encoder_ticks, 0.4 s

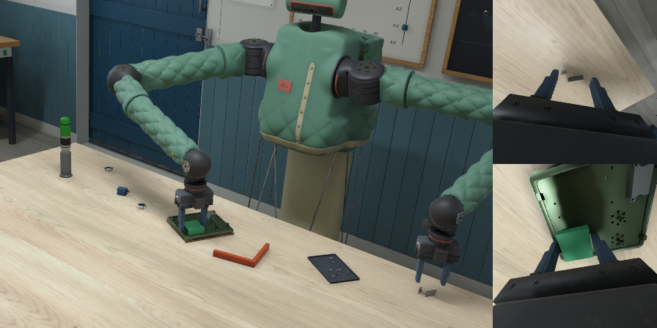R joints 83 27 -104 101 80 -75 13, 715 7 33, -1 -2 -100, -90 44 0, 61. L joints 64 95 -88 108 84 -66 45, 518 710 48, 0 -1 -100, -50 86 0, 60. Torso joints 667. Base. Camera 2083 1067 898, -79 -51 -35, -57 82 9
2992,2350,865,3199,2963,1192,2193,61,2779,3133,1045,3282,3008,1292,2555,60,667,0,0,2048

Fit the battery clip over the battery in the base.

3015,2356,876,3213,2985,1174,2194,61,2781,3133,1044,3283,3008,1291,2555,60,666,0,0,2048
